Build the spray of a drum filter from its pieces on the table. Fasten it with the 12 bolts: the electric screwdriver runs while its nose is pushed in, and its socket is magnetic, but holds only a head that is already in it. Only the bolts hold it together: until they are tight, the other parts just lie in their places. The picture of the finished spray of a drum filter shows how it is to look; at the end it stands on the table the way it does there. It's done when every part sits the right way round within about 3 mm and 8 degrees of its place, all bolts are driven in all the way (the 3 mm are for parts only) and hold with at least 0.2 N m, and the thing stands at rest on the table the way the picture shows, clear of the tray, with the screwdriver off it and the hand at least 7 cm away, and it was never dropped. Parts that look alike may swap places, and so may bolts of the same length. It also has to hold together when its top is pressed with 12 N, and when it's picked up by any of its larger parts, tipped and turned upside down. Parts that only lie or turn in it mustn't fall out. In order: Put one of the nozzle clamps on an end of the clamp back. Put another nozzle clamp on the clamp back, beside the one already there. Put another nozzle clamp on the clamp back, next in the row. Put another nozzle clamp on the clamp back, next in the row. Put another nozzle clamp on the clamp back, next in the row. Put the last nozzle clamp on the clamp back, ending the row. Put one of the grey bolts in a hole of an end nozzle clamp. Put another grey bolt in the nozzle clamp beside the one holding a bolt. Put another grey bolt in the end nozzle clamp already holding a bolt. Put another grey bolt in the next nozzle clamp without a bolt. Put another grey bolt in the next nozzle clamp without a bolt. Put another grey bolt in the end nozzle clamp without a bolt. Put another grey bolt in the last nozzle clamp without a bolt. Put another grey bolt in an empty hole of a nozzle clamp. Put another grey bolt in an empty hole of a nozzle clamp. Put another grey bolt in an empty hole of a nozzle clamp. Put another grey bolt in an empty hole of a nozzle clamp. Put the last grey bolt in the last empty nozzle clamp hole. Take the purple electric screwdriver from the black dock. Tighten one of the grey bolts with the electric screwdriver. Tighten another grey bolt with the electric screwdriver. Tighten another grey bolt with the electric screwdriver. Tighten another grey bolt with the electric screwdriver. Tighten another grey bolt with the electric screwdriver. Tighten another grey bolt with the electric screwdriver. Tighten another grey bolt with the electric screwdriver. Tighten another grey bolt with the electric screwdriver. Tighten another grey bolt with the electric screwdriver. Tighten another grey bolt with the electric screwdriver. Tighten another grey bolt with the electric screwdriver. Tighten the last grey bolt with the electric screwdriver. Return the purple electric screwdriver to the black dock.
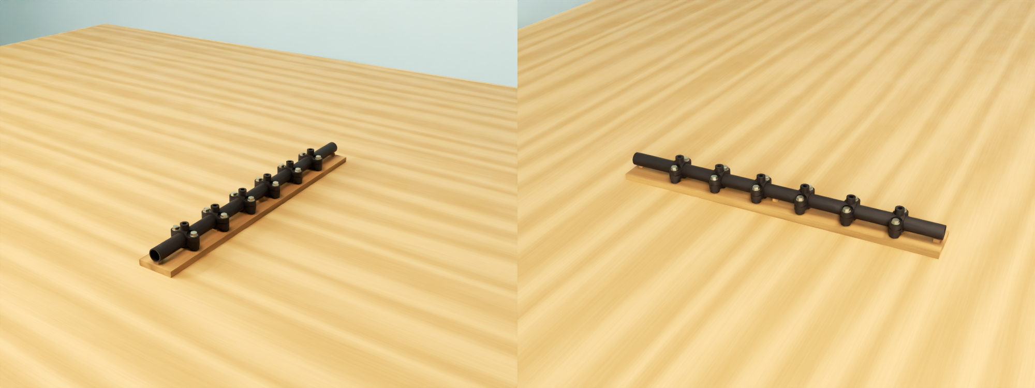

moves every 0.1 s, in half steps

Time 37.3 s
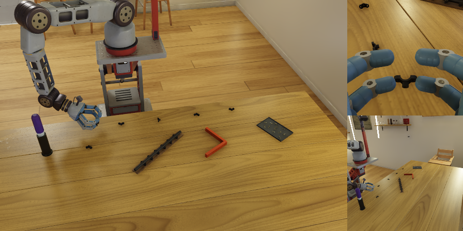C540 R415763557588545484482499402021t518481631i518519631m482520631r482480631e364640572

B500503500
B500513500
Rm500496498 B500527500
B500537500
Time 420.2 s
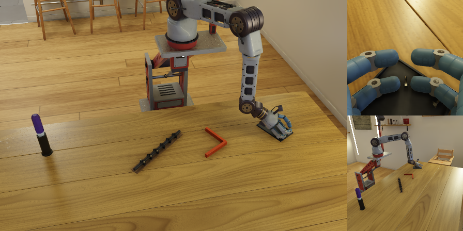C540 R639773553584552481478500402012t518486630i518514630m482514631r482486631e575647580

R500504500
R500500500
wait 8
Rr500501500
hold
hold
hold
hold
Rr500499500
hold
hold
hold
hold
R500502500
R500504500t500502500i500498500m500498500r500502500
Rt500505500i500495500m500495500r500505500
hold
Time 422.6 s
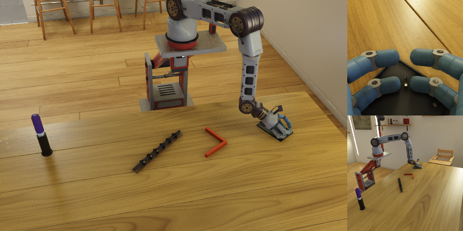C540 R639773553584552481478500402008t518488630i518513630m482512630r482487630e575648580

Rt500504500i500495500m500495500r500505500
Rt500504500i500495500m500495500r500505500
Ri500495500m500500501r500500501
Rt500504500i500496500m500501500r500499500
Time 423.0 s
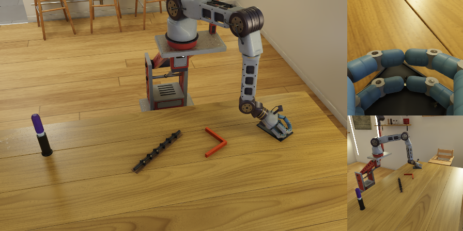C540 R639773553583552481478500402000t518493631i518507631m482508631r482491631e575648580

Rt500500499i500499499m500498499r500502499
Rt500501498i500496497m500494497r500506497
R500504500t500503497i500493495m500491496r500509496
Rt500504497i500493495m500491495
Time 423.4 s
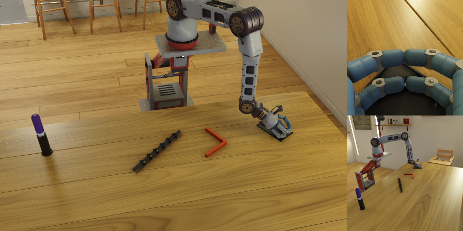C540 R639773553583552481478500402000t518493630i518505630m482507630r482492630e575648580

Ri500494497m500493497r500507497
Rt500502499i500497498m500495498r500505498
R500502500
R500500500
R500498500
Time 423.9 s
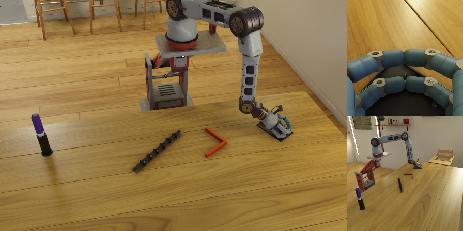C540 R639773552583552481478500402000t518493630i518505630m482507630r482492630e575648580

R500496500
R500496500
R500496500i500496498m500495497
Rt500503498i500495497m500494496r500505497
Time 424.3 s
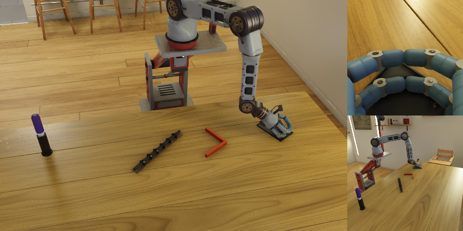C540 R639772552583552481478500402000t518493630i518505630m482507630r482493630e575647580

Ri500494497m500493496r500506497
Rt500504498i500493496r500507496
Rm500492495
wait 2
Rt500503498i500495497m500494496r500506497
